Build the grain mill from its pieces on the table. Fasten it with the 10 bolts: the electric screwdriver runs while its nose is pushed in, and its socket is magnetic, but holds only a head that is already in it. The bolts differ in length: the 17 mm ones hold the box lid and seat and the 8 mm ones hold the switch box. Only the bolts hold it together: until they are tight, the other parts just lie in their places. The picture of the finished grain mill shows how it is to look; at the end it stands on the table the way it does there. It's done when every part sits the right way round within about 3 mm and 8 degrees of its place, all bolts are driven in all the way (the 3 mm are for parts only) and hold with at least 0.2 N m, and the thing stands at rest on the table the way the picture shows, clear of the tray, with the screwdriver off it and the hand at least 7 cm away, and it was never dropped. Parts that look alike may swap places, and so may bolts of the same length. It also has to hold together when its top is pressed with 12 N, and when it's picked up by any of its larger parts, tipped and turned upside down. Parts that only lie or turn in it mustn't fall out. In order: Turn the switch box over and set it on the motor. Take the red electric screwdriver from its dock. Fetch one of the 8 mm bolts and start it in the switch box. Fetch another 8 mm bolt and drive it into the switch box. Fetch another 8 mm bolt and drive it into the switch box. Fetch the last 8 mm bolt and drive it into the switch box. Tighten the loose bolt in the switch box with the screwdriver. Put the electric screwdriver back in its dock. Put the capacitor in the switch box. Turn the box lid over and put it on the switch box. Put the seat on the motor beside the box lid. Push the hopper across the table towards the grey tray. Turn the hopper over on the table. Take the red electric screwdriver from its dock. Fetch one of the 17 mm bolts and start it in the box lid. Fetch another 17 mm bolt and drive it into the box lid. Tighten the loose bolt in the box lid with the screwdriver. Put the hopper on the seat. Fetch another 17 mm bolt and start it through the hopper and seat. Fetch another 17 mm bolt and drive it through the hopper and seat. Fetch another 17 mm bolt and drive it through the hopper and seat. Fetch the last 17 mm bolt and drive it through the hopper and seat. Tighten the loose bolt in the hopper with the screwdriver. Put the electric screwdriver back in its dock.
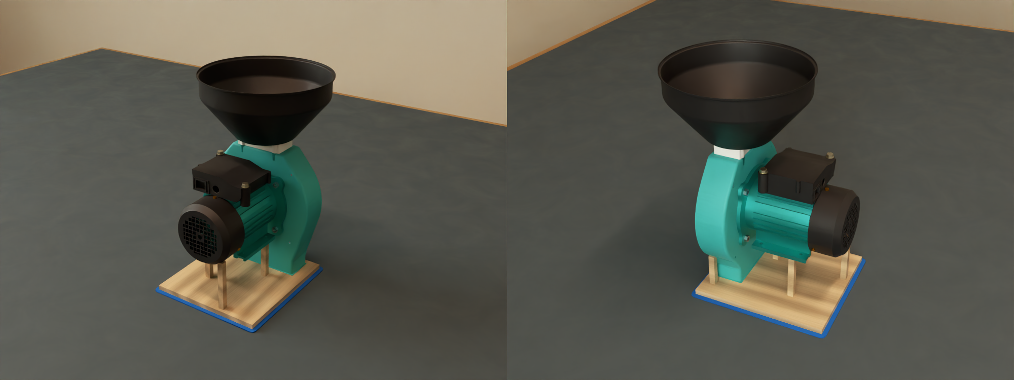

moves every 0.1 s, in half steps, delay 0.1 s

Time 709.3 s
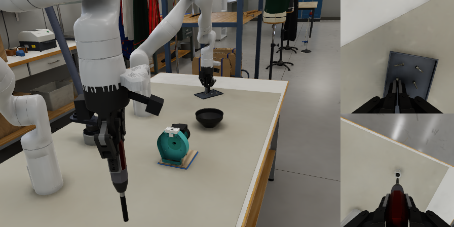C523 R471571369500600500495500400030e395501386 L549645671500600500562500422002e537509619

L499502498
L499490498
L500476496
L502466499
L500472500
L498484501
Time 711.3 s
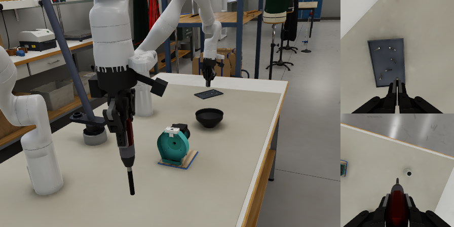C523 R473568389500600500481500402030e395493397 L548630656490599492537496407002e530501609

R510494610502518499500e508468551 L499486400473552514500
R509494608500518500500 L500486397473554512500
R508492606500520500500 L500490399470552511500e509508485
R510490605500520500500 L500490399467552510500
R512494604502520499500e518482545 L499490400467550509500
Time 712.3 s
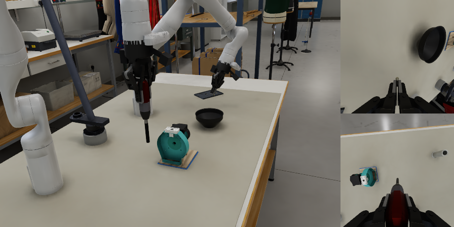C523 R479566445500600500448500415030e403480424 L548623604454583469453448429002e533504602

R513494611500520500500 L483484409454542501500e521522497
R512494609502520499500 L476484412454540501500
R511492607502518499500 L469484417453538499500
R508494604502518499500 L466486421453536499500
R508494606499520498500e552508533 L459488424451534498500
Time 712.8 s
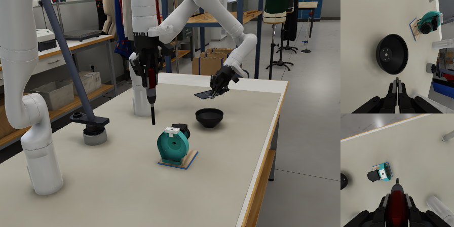C523 R482565474500600500433500426030e415479434 L543620581440568459434428477002e538509602

R510496610499520498500 L451488426448532497500
R513494611500518500500 L444488429447530495500
R512494609502518499500 L440486431447528493500
R511492607502520499500 L435488433447526493500
R508494604502520499500e553520559 L428488434447524493500
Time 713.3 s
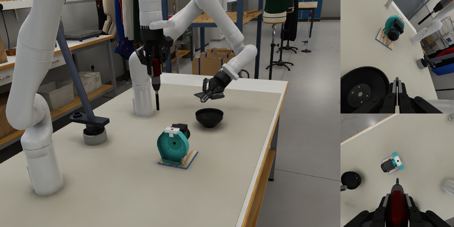C523 R485564503500600500421500439030e431483446 L531617561428550451432434531002e542513605

R507500589502516499500 L425486435446520492500e514520507
R506504572500512500500 L421486437444518492500
R504512542 L423486442444516492500
R501518517 L422486445446514492500
R501514502 L424486444447512489500
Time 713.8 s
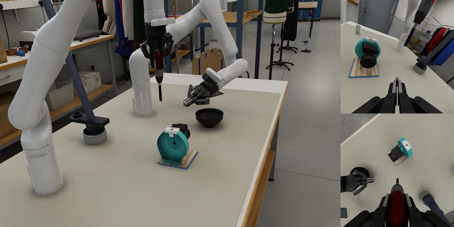C523 R486565524500600500413499450030e442488459 L511614543421528446439465571002e546520607

R502504499502502499500 L426488443449508490500
L430492448462506493500e520536491
L438496455476502495500
L452500467
L470504478497500499500
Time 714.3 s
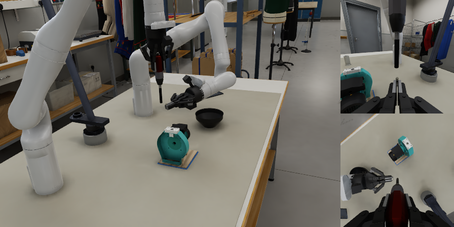C523 R486567524500600501413500451030e442488459 L492612529418513444444500583002e552529607

L486504489500500500500
hold
hold
hold
hold
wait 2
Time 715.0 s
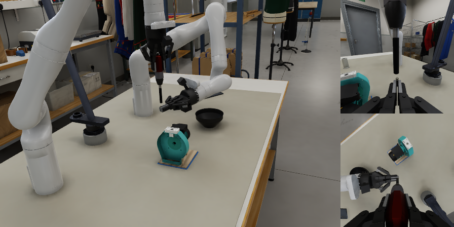C523 R486567524500600501413500451030e441488459 L488612526418512444444501583002e553531605

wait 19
R498502501
R496508500
R495512498
R497510499
R498508501
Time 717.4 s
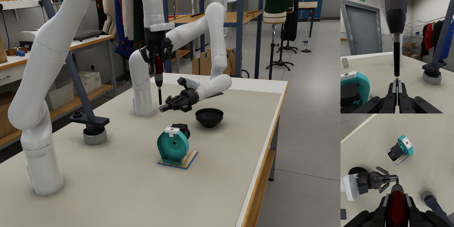C523 R486569524500600501413500451030e441487458 L488612526418512444444501583002e553531605

R500504500
R500504500
R500502500
R498502501500490500500e510506493
R498500501500468500500
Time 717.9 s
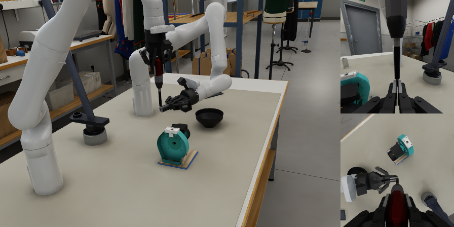C523 R486570524500600501413500450030e441488458 L488612526418512444444501583002e553531605

R500500500500448500500e524514485
R500500500500440500500
R500500500501440502500
R498500501501440502500
R500500500500440500500e522516486
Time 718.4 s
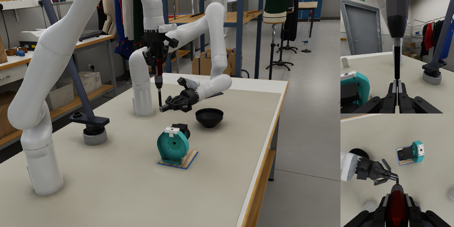C523 R485570524500600500447500415030e446491455 L488612526418512444444501583002e553531605

R498500501500438500500 L500498500
R500502500501440502500
R500502500501440502500
R500502500501440502500
R498498501500448500500e519516489
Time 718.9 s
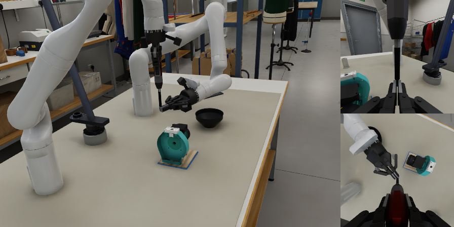C523 R485571524500600500506500400030e453495452 L488612526418512444444501583002e553531605

R498498501500484500500
R500500500500516500500
R500500500500520500500
R501498502500508500500
hold
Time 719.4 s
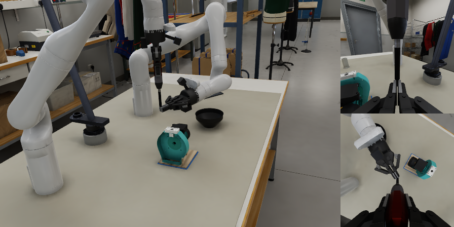C523 R485571524500600500506500400030e453496452 L488612526418512444444501583002e553531605

hold
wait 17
L500500500500500500514
L500500500500500500508
hold
hold
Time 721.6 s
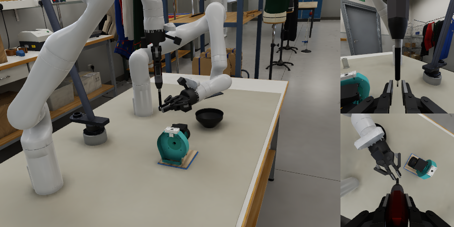C523 R485571525500600500506500400030e453496452 L488612526418512444444501583018e553531605

hold
hold
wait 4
R498494501 L505500502
R498480501 L518498510
R504470494500502500500 L534496522503498501500
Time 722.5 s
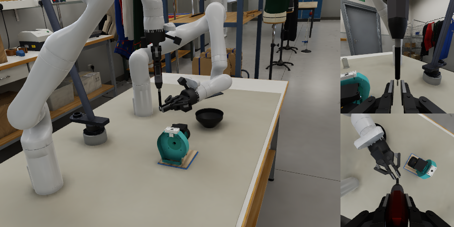C523 R485570524500600500506500400030e453496452 L489612526418512444444501583014e553531605

R517472475500510500500 L547498531510498502500
R530484449500520500500 L558502540521498504500
R542494428500530500500e490498454 L564506544536494508500e480464496
R548502417500534500500 L566508545547492512500
R551508413500534500500 L566510545552490514500
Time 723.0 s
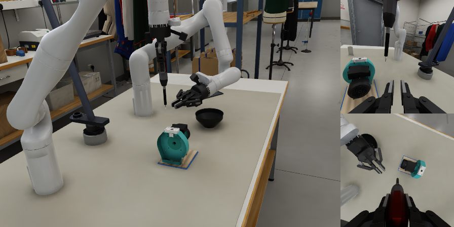C523 R492566513500600500490500401030e450494448 L503612536420520444441483579014e549525609

R550508416500534500500 L564512546554488513500
R547506420500534500500 L566514549556484512500
R542508428500530500500e500508467 L566514549556482512500
R530516449499520498500 L564514550556480512500
R517524475499510498500 L562516549555478510500
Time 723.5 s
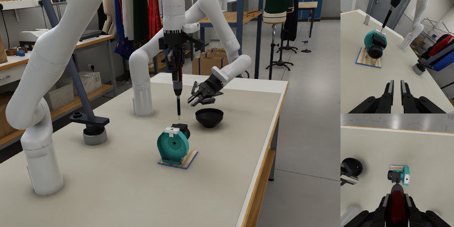C523 R504568492500600501462501408030e448495437 L520615550424538447436442551014e544517606

R505524491 L563516553555476510500
R500520496 L560514554553474511500
R500510500500500500500 L556514556552472509500e488486479
L552514558552470507500
L547516560549468506500
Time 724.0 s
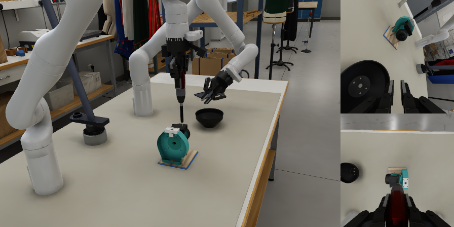C523 R505573490500600501459501409030e449496434 L536618564432556453437423501014e541513601

L541516562549466506500
L536514565548464505500
L531512569546464505500
L527512574546462504500
L523514575545460502500e485484487
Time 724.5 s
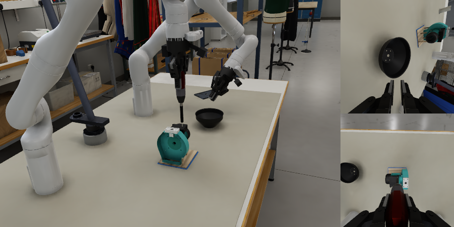C523 R505573490500600501459501409030e449496434 L545621582442571460450430449014e538510599

L519512575542458501500
L514514579540456502495
L511512583539456500500
L507510584539454500500
L507510583537454499500
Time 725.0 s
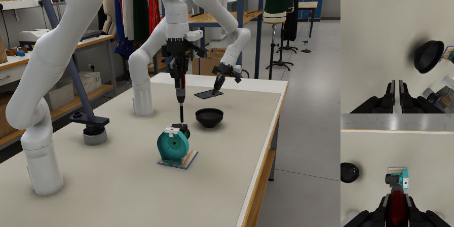C523 R505573490500600501459501409030e449496434 L549624602456584468480456412008e534506598

L507510584536452497500e490490492
L508510582533452496500
L508512582532450494500
L507514583530450493500
L508514582529448491500
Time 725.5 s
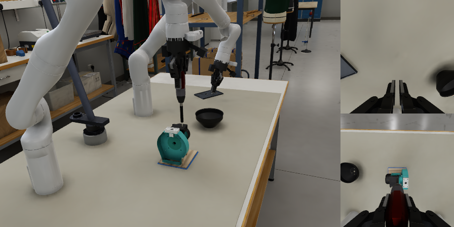C523 R505573490500600501459501409030e449496434 L550627623470593479522485404008e532504597

L507514583526448490500e504502498
L506512585526448490500
L506512585524446489500
L507512584522446486500
L508512586519446485500
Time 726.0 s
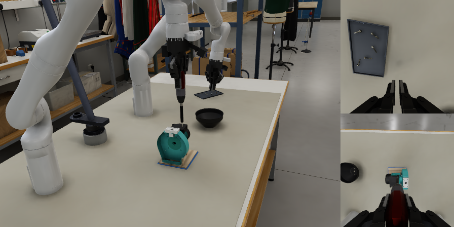C523 R505573490500600501459501409030e449496434 L552631644487599490565501424008e533504599

L507512578518448485500
L504518568514456487500
L504524549508468490500
L502526528504482494500
L501522508
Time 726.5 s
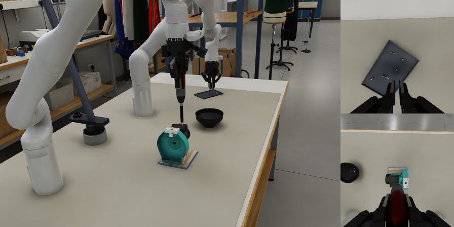C523 R505573490500600501459501409030e449496434 L554636661500600499589500455008e536507605

L500514500502500499500
hold
hold
hold
hold
hold
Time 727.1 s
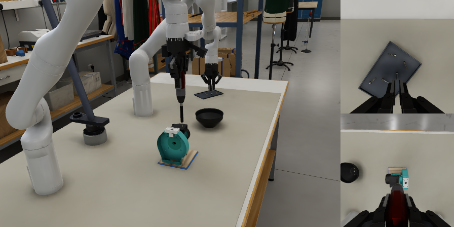C523 R505573490500600501459501409030e449496434 L554638662500600500590500456008e537508606

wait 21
R500502500
R501506502
R501508502
R503508501
R502506499
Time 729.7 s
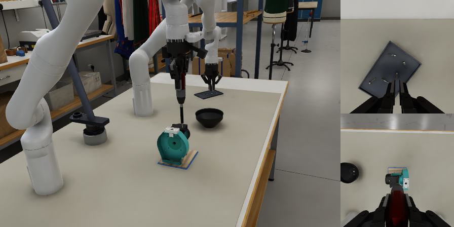C523 R506575490500600501459501409030e449496434 L554638662500600500590500456008e537508606

hold
R500500500
R500500500
R500502500
hold
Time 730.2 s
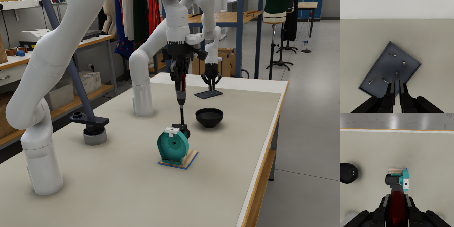C523 R506576490500600501459501409030e450496434 L554638662500600500590500456008e537508606

hold
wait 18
R500500500
R500498500
hold
R500496500
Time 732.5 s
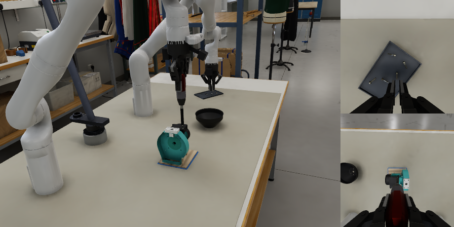C523 R506576490500600501459501409030e450496434 L554638662500600500590500456008e537508606

R503496497
R505494491
R505496491
hold
R500500500
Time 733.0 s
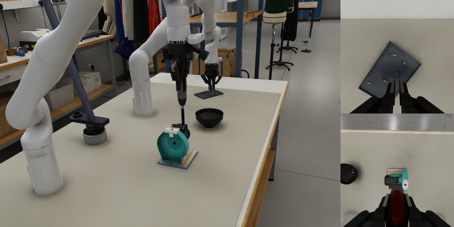C523 R506576489500600501459501409030e450496434 L554638662500600500590500456008e537508606

R500500500
R500502500
R500502500
hold
hold
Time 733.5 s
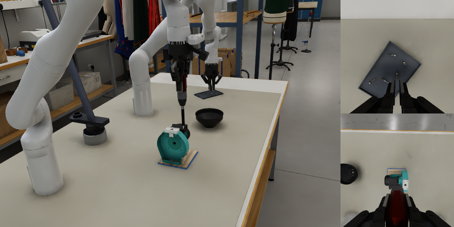C523 R506576489500600501459501409030e450496434 L554638662500600500590500456008e537508606

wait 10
R500500500
R500496500
hold
hold
hold
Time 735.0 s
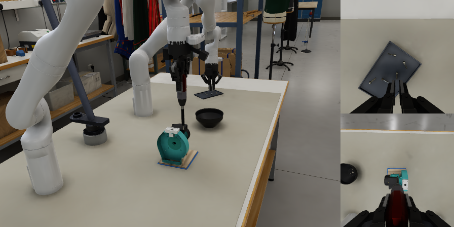C523 R506576489500600501459501409030e449496434 L554638662500600500590500456008e537508606

R499498503
hold
hold
R500500500
R499502498
R499504498
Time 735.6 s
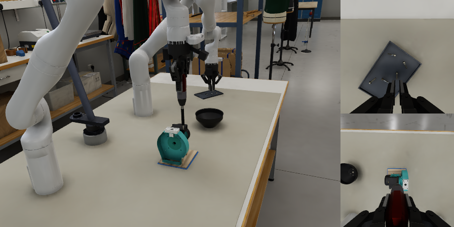C523 R506576489500600501459501409030e449496434 L554638662500600500590500456008e537508606

hold
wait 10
R500500500
R502496499
hold
R500496500
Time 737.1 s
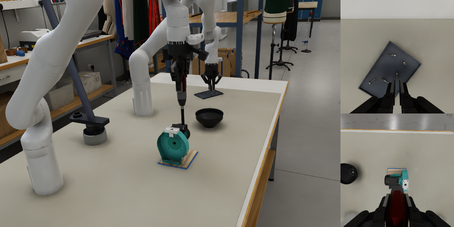C523 R506576489500600501459501409030e449496434 L554638662500600500590500456008e537508606

hold
hold
R499498498
R499500498
hold
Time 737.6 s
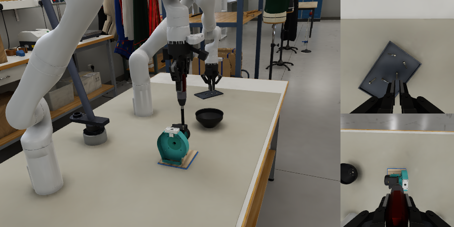C523 R506576489500600501459501409030e449496434 L554638662500600500590500456008e537508606

R500502500
hold
hold
hold
hold
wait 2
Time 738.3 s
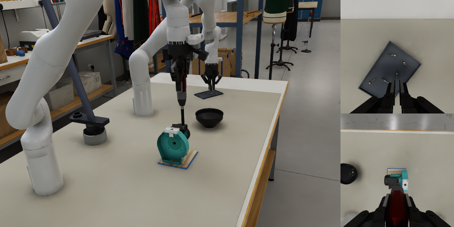C523 R506576489500600501459501409030e449496434 L554638662500600500590500456008e537508606

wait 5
R500502500
hold
R500498500
R500496500
hold
hold
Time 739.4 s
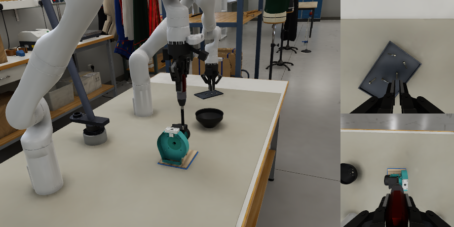C523 R506576489500600501459501409030e449496434 L554638662500600500590500456008e537508606

R500496504
Re505504498
R499498503
R500502500
R500504500
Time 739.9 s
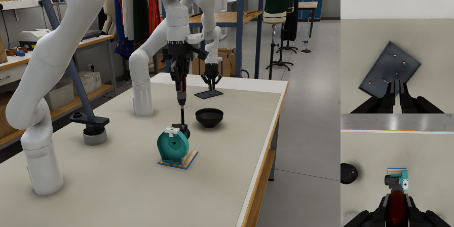C523 R506576489500600500459501409030e450496434 L554638662500600500590500456008e537508606

hold
hold
hold
hold
hold
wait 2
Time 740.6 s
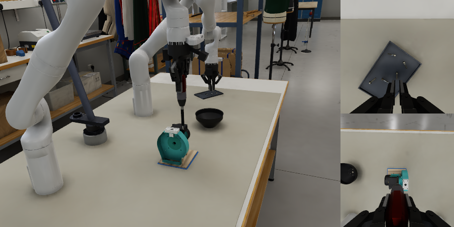C523 R506576489500600501459501409030e450497433 L554638662500600500590500456008e537508606

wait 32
R500500500 L500504500
R500506500 L500514500e511512500
R499510498 L497524499500502500500
R499508498 L497526499
R500504500 L498522501
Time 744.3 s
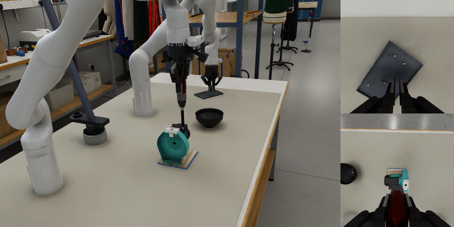C523 R506578489500600501459501409030e450497433 L554641662500600500590500455008e539510606

L500518500
R498502501 L500514500
hold
hold
hold
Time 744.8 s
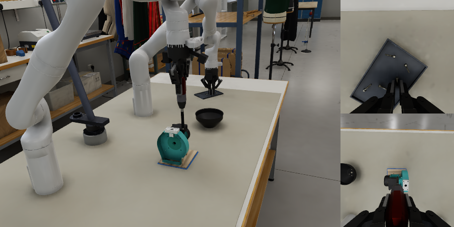C523 R506578489501600500459501409030e450497433 L554645662500600500589500455008e540512607

hold
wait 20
L501504502500500500495
R500504500
R500506500
R500508500
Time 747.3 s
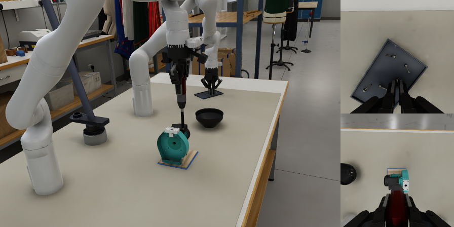C523 R506578489501600500459501409030e450497433 L554645662500600500589500455002e541512607

R501510502
R501512502
R502512499
R500512500
L500498500
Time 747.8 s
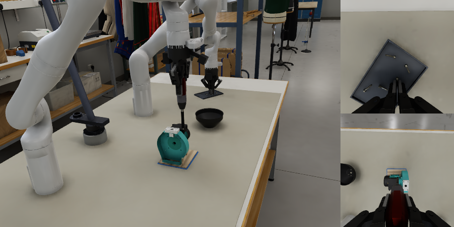C523 R506579489501600500459500409030e450497433 L554645662500600500589500455002e541512607

L500486500
L500472500
L502468499
L501476497
L500486500
